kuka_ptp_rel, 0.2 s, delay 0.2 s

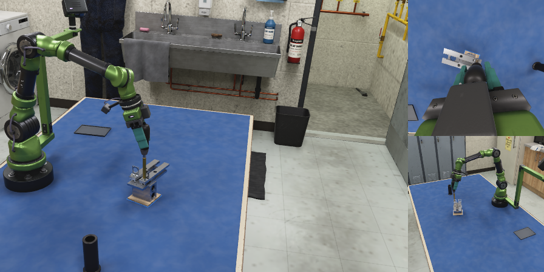R joints 10 11 1 95 -13 67 -38, 453 -57 248, 30 4 -95, 14 -99 1, 40. Camera 770 -1210 832, -10 90 -42, 99 14 6

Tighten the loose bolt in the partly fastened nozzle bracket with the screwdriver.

PTP_REL {A1 -1.69, A2 -0.40, A3 -0.70, A4 0.82, A5 -1.77, A6 -1.24, A7 7.81}
GRIP(0.4)
